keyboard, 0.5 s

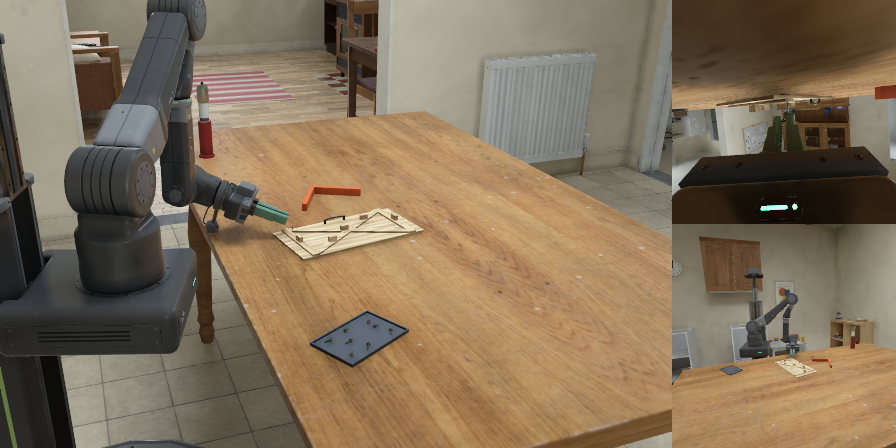R -118 617 1484, 94 33 -9, 9 0 100, 6. Base. Camera 1420, 0 39 92, 100 0 0

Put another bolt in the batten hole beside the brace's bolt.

> d1 f5 w1 x6
